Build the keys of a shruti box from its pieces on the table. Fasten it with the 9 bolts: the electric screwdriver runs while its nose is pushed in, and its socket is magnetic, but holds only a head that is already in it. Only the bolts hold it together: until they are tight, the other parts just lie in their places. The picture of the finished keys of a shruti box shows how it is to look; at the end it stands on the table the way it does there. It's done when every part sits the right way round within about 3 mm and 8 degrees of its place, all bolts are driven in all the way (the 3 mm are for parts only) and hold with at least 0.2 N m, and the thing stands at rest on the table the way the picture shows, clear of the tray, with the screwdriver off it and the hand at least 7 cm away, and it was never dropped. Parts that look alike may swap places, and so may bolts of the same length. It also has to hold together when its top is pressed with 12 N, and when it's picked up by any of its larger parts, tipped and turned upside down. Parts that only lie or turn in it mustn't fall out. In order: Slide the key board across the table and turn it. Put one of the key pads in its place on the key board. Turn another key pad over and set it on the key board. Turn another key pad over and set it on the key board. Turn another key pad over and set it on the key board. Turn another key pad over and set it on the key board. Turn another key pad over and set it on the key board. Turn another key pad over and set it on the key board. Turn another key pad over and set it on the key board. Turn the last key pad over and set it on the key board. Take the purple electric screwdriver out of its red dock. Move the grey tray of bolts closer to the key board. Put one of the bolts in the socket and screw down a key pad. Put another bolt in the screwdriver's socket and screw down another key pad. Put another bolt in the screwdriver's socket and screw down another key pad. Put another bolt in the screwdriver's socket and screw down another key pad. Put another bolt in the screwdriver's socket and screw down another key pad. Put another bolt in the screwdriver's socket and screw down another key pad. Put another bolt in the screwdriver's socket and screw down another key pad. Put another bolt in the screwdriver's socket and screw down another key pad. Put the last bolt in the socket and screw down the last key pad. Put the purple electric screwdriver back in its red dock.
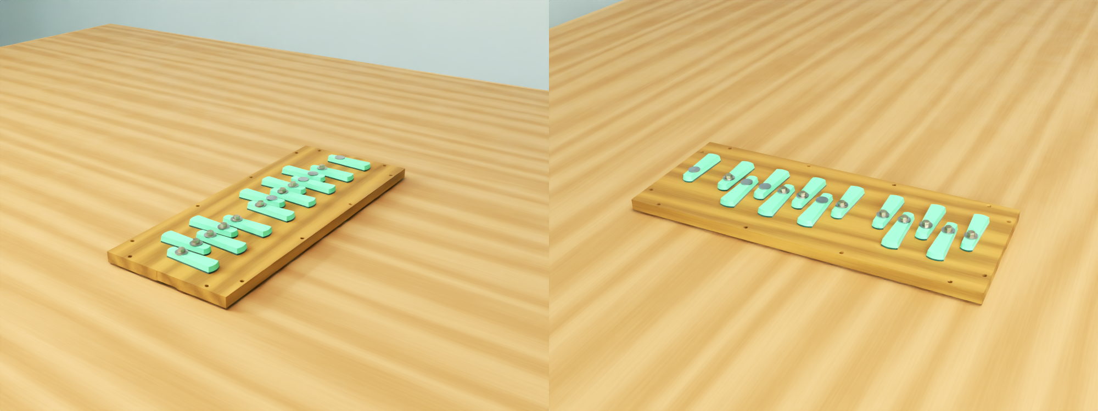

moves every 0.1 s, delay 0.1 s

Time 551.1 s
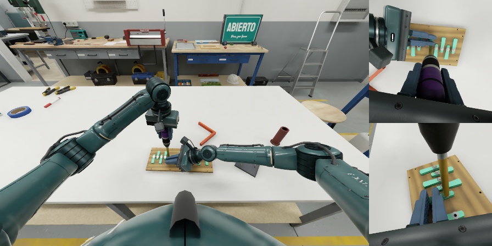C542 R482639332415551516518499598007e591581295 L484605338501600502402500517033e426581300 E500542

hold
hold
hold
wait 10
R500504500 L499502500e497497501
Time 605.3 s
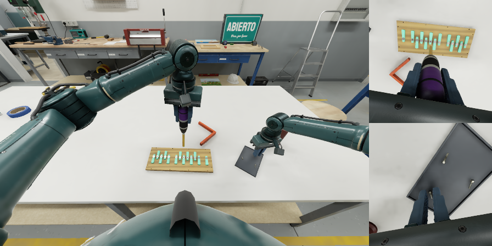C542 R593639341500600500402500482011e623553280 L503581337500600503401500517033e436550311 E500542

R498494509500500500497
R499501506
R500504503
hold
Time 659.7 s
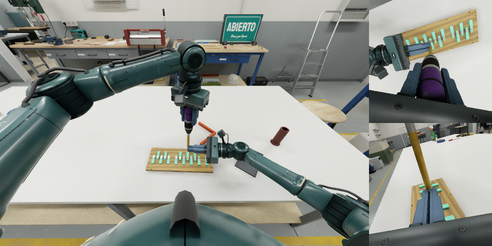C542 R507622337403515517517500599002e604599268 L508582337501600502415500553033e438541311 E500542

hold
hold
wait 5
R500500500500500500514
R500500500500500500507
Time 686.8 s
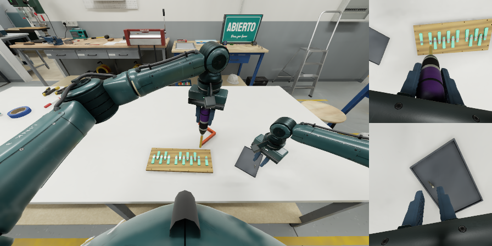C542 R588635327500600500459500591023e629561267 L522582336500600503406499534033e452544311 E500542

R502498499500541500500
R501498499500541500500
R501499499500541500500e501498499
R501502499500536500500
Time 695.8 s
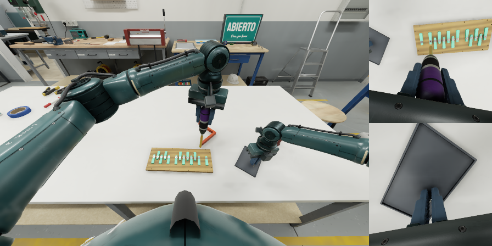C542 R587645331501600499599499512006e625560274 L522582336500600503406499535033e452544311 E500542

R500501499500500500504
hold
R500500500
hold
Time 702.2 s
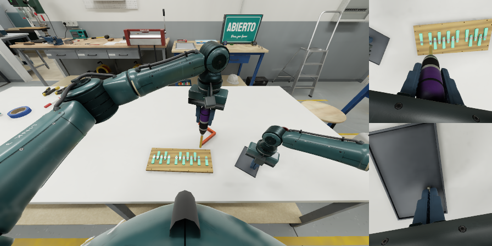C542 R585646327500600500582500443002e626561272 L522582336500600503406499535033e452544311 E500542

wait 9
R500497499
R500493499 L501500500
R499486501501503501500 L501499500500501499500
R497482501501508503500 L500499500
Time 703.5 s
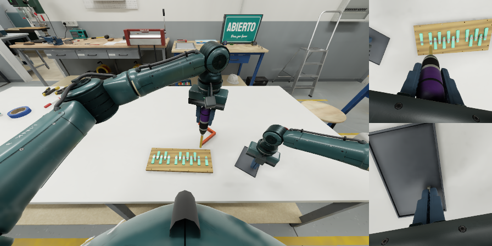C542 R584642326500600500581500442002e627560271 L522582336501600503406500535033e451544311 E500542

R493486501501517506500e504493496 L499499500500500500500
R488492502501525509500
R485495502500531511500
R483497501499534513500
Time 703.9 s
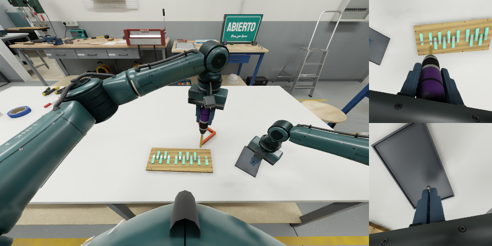C542 R580638327488599503555509417002e629558268 L522582336501600503406500535033e451544311 E500542

R482498502498534514500
R483498502497534514500
R484497502495534515500
R484497502494533516500
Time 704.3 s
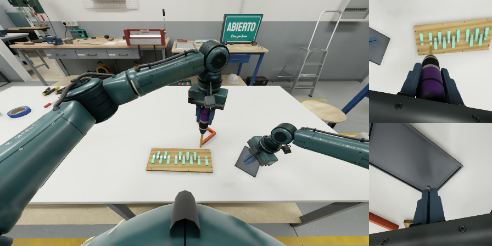C542 R572636328470595510504511401002e630560265 L522582336501600503406500535033e451544311 E500542

R483498502492533516500e502500495
R484498503491532516500
R484497503489531517500
R484497502488531518500
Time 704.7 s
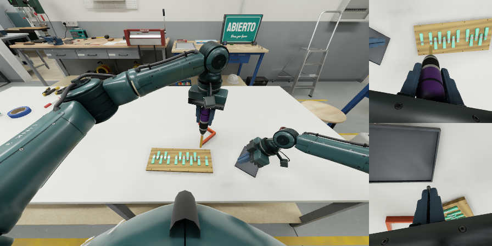C542 R565636329454587516455492411002e631561263 L522582336501600503406500535033e451544311 E500542

R484497502486530518500
R484497501485529519500
R484497502484527519500
R485497502483526519500
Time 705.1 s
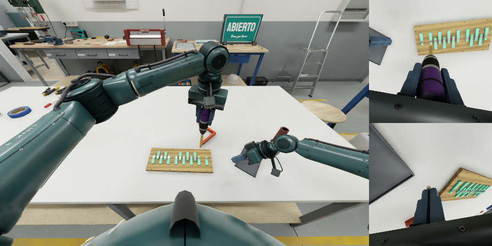C542 R558635330438576521429458444002e631563261 L522582336501600503406500535033e451544311 E500542

R485496503482525520500
R485496503481524520500
R484497502479523520500e498506501
R484496502478522521500
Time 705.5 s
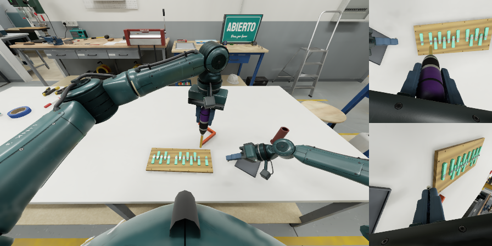C542 R551633331426562526434426490002e630566261 L522582336501600503406500535033e451544311 E500542

R484495502478520521500
R485496501477519522500
R485495501476518522500
R485495501475516522500e494521494
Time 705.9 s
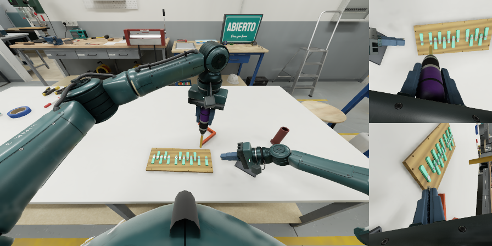C542 R543630332415544530470414541002e628572261 L522582336501600503406500535033e451544311 E500542

R485495502474514523500e491528490
R485496501474513523500e489531488
R486496501473511523500e487531488
R486495501473510523500e485531488
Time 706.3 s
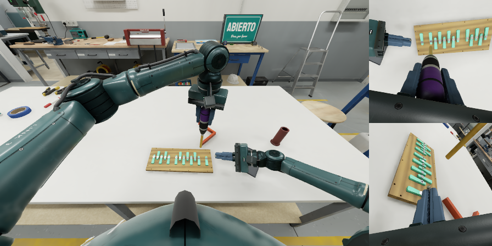C542 R537628333409526532508435575002e624584256 L522582336501600503406500535033e451544311 E500542

R486495501472508523500e482531488
R486495501472507523500e479532488
R485495502473505523500e477530489
R485495503474503522500e476527492
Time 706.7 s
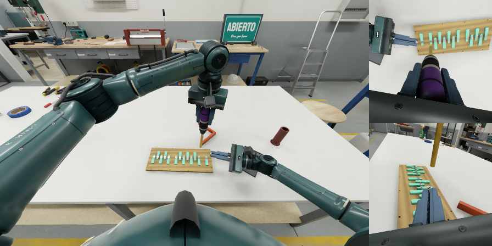C542 R530626334406507534531479592002e615598251 L522582336501600503406500535033e451544311 E500542

R484496504480502516500e478522496
R483498504487501510500e481516499
R486499504493501505500
R490500503e489507501
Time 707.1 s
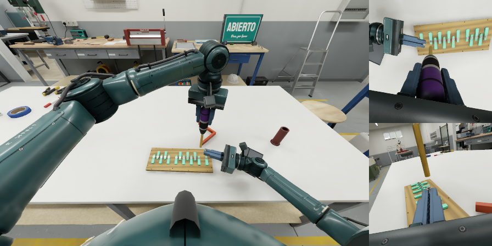C542 R524625335406500534534500594002e607605251 L522582336501600503406500535033e451544311 E500542

R495500502500500500500
hold
hold
R500500500
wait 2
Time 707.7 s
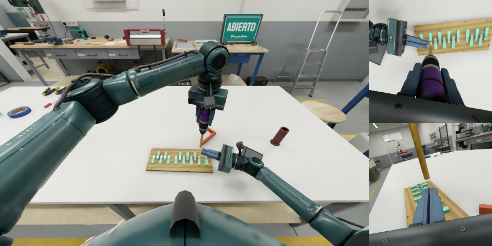C542 R523626336406500534534500594002e605607251 L522582336501600503406500535033e451544311 E500542

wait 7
R499499500
R497498501
R496497502
R496496502
R497497501
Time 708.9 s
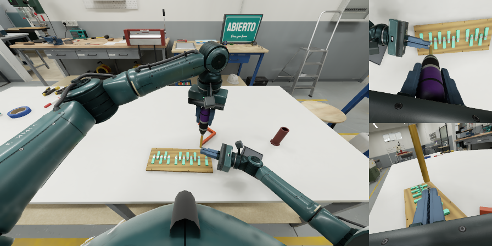C542 R521624337406500535535500594002e605607251 L522582336501600503406500535033e451544311 E500542

R498498500
R498497500
R499496500
R500497500
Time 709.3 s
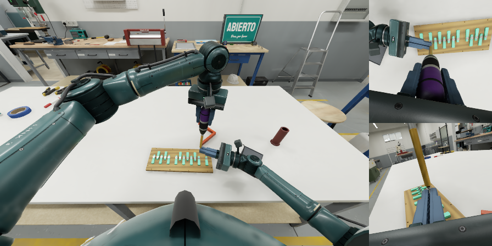C542 R521623337406500534534500594002e605606252 L522582336501600503406500535033e451544311 E500542

R499498500
R498499501
R497499501
R498499501499500498500
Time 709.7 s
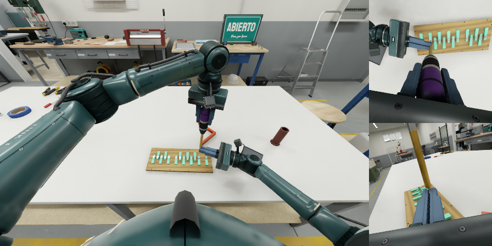C542 R520623337406500534534500594002e605606252 L521582336500600503406499535033e452544311 E500542

R500499500497499492500
R502499499496499489500
R502499499498500492500
R502500499 L501500500499508499500
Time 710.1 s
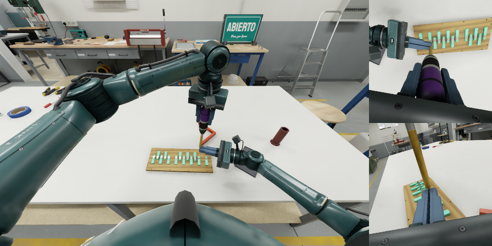C542 R521623337407514534534500594002e611600255 L522582336500600503406499535033e452544311 E500542

R501500499500500499500 L501500500499527500500
L501500499500543500500
L501500499501548500500e499496500
L501500499500549500500
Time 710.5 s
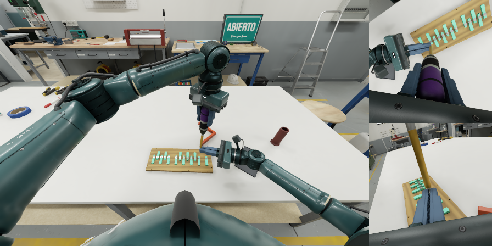C542 R521623336407515534534499594002e611600255 L522582336501600502439499580033e452543311 E500542

L501499499500549501500
L501498499501534500500
L500499500500495499500
L499499501500463499500
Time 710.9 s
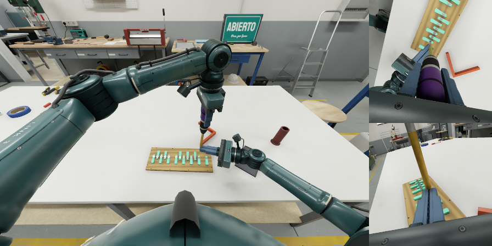C542 R521622337407515534534499594001e612599256 L522581335501600502473498596033e452543311 E500542

L499499501500452499500e499499500
Re499497501 L499498501500459499500
L499498501500478499500
R500500500
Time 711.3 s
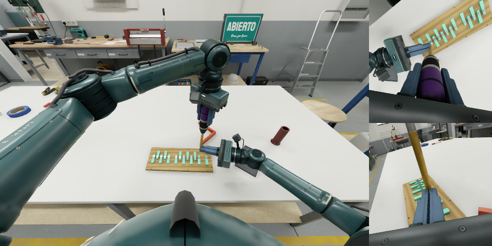C542 R521623337407515534534499594002e612599256 L522582336501600502426499567033e451543311 E500542

R499501500499500500500
R500500500
hold
L500498500500500500500
hold
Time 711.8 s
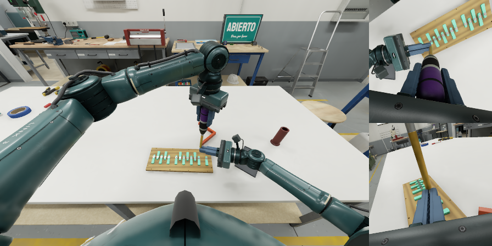C542 R521623336407515534534500594002e611599256 L522582336501600502426499567033e451543311 E500542

hold
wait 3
R500501500500500500514
R500501500500500500507
hold
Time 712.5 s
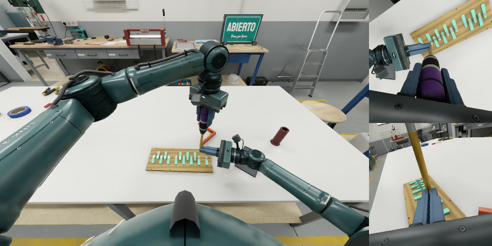C542 R521623336407515534534500594009e611600256 L522582336501600502426499567033e451543311 E500542

hold
R501499500
R504500498500500499500
R506504496499500497500
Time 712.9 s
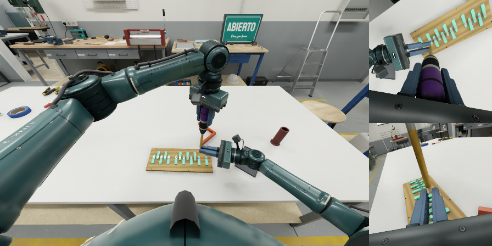C542 R522623336407516534534500594007e612599255 L522582336501600502426499567033e451543311 E500542

R506510493497500493500
R503516491496500487500
R497523490494500482500
R494525490493500481500 L500501500500499500500
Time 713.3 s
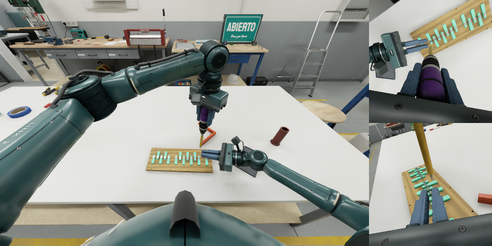C542 R522630332412534532534500594007e617592259 L522582336501600502426499567033e451543311 E500542

R495523492494500484500 L500505499500496500500
R496518495495500489500 L500510499500492500500
R497513498497500494500 L500516500500487500500
R498509500 L500521500500484500500
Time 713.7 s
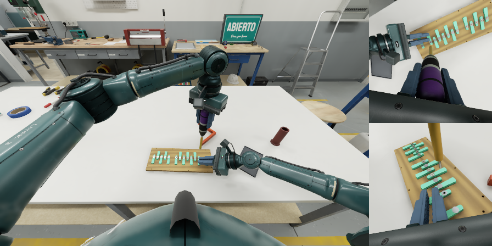C542 R520638330419551529534500594007e618585267 L522587336501600502418499558033e451545311 E500542

R498506500 L500524501500483500500
L500523500499484500500
L499519500499488500500
L499514500500492500500
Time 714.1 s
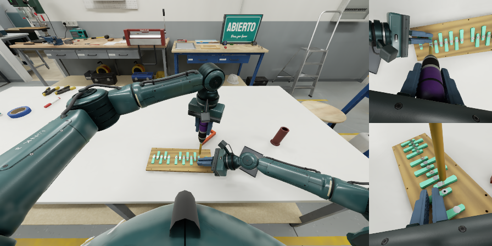C542 R520640330419551529534500594007e617586267 L522598336500600502407500536033e451551311 E500542

L500509500
R500501500 L500504500
hold
hold
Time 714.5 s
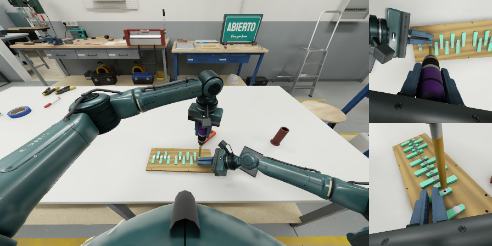C542 R520640330419551529534500594007e617586267 L522600336500600502406500535033e450553311 E500542

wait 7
L500500500
L500501501
L500502501
L500502501
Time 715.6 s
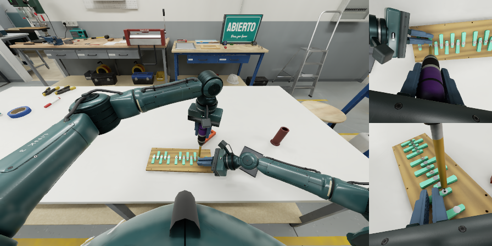C542 R520639330419551529534500594007e617586267 L522601337500600502406500535033e450553311 E500542

L500502501
L500502500
hold
L499501499
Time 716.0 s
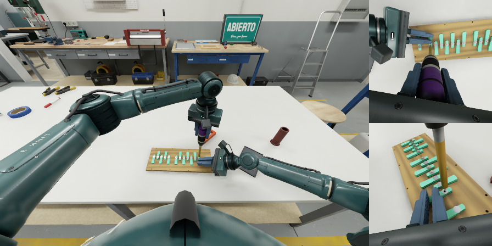C542 R520640330419551529534500594007e617586267 L522601337500600502406500535033e450553311 E500542

L500501499
hold
L501500499
L501500500
